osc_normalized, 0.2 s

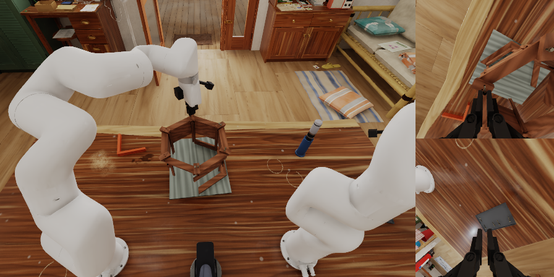R 283 -657 191, -28 20 -94, 68 -65 -34, 8. L 555 44 232, 0 0 -100, -87 -50 0, 6. Camera -83 -3 804, 64 -2 -77, -4 -100 0

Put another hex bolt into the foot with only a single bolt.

[-0.039, -0.149, -0.171, 0.022, -0.162, 0.169, 0.80, 0.000, 0.000, 0.000, 0.000, 0.000, 0.000, 0.99]
